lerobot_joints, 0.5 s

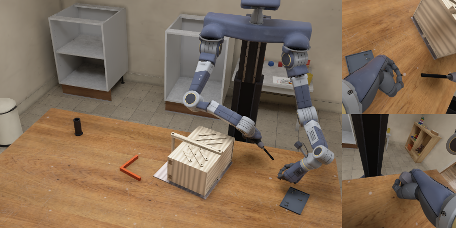R joints 3 45 -77 70 85 -92 -74, 271 50 95, -21 -22 -95, -79 62 3, 0, tips 35 64 103, 20 38 67, 5 37 67, -9 33 63, -22 31 61. L joints 41 35 -35 56 54 -98 -16, 437 234 75, -66 -43 -62, -75 43 50, 0, tips 18 -38 106, 19 -51 108, 7 -45 64, -10 -42 57, -21 -41 52. Torso joints 652. Base. Camera 1864 79 1230, -81 -23 -53, -28 96 2
{"right_j1.pos": 2.9, "right_j2.pos": 45.5, "right_j3.pos": -77.1, "right_j4.pos": 69.9, "right_j5.pos": 85.3, "right_j6.pos": -91.9, "right_j7.pos": -73.7, "right_grip.pos": 0, "right_thumb_x.pos": 35.0, "right_thumb_y.pos": 64.0, "right_thumb_z.pos": 102.6, "right_index_x.pos": 19.8, "right_index_y.pos": 38.2, "right_index_z.pos": 67.4, "right_middle_x.pos": 5.4, "right_middle_y.pos": 36.7, "right_middle_z.pos": 67.3, "right_ring_x.pos": -9.2, "right_ring_y.pos": 32.9, "right_ring_z.pos": 63.1, "right_little_x.pos": -21.9, "right_little_y.pos": 31.0, "right_little_z.pos": 60.6, "left_j1.pos": 41.1, "left_j2.pos": 34.7, "left_j3.pos": -34.9, "left_j4.pos": 55.9, "left_j5.pos": 54.1, "left_j6.pos": -98.2, "left_j7.pos": -15.9, "left_grip.pos": 0, "left_thumb_x.pos": 17.9, "left_thumb_y.pos": -38.2, "left_thumb_z.pos": 106.0, "left_index_x.pos": 19.2, "left_index_y.pos": -50.7, "left_index_z.pos": 107.8, "left_middle_x.pos": 6.5, "left_middle_y.pos": -44.8, "left_middle_z.pos": 64.4, "left_ring_x.pos": -9.9, "left_ring_y.pos": -42.0, "left_ring_z.pos": 57.2, "left_little_x.pos": -21.3, "left_little_y.pos": -41.2, "left_little_z.pos": 52.0, "t1.pos": 651.9, "forward.pos": 0.0, "left.pos": 0.0, "turn_left.pos": 0.0}

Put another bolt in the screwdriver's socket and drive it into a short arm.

{"right_j1.pos": -6.0, "right_j2.pos": 47.0, "right_j3.pos": -73.8, "right_j4.pos": 55.9, "right_j5.pos": 86.4, "right_j6.pos": -88.1, "right_j7.pos": -81.4, "right_grip.pos": 0, "right_thumb_x.pos": 34.1, "right_thumb_y.pos": 64.4, "right_thumb_z.pos": 102.2, "right_index_x.pos": 20.9, "right_index_y.pos": 45.1, "right_index_z.pos": 59.7, "right_middle_x.pos": 5.4, "right_middle_y.pos": 43.7, "right_middle_z.pos": 60.3, "right_ring_x.pos": -10.4, "right_ring_y.pos": 43.7, "right_ring_z.pos": 53.8, "right_little_x.pos": -22.0, "right_little_y.pos": 42.0, "right_little_z.pos": 46.5, "left_j1.pos": 43.0, "left_j2.pos": 32.5, "left_j3.pos": -31.4, "left_j4.pos": 52.8, "left_j5.pos": 63.7, "left_j6.pos": -95.1, "left_j7.pos": -46.5, "left_grip.pos": 0, "left_thumb_x.pos": 18.8, "left_thumb_y.pos": -41.9, "left_thumb_z.pos": 104.3, "left_index_x.pos": 20.2, "left_index_y.pos": -46.9, "left_index_z.pos": 105.6, "left_middle_x.pos": 6.5, "left_middle_y.pos": -44.4, "left_middle_z.pos": 64.4, "left_ring_x.pos": -10.1, "left_ring_y.pos": -42.1, "left_ring_z.pos": 57.0, "left_little_x.pos": -20.7, "left_little_y.pos": -40.3, "left_little_z.pos": 52.8, "t1.pos": 652.0, "forward.pos": 0.0, "left.pos": -0.1, "turn_left.pos": 0.0}
